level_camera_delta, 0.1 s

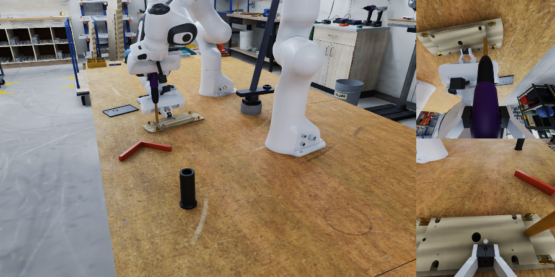R -175 471 1213, 44 54 -71, -85 0 -53, 2. L -215 289 1153, -21 89 41, -89 0 -45, 34. Camera 509, 0 44 90, 100 0 0

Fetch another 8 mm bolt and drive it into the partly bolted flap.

R500502501501500500499 L500489499500500501466
